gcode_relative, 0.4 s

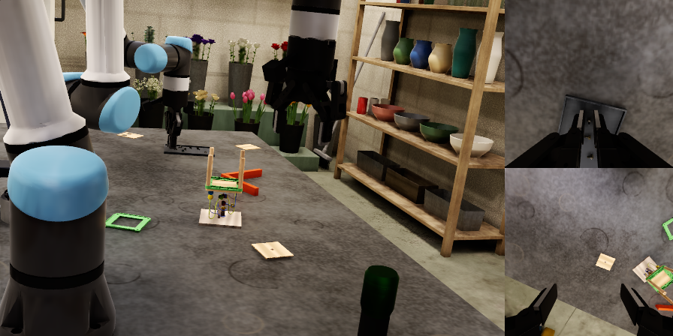R 431 -281 250, 0 0 -100, -50 87 0, 85. L 367 549 35, -1 0 -100, -9 100 0, 12. Camera 67 -1169 439, 30 92 -26, 95 -28 10

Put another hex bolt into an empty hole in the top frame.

T2 G91 G1 X0.0 Y0.1 Z-4.4
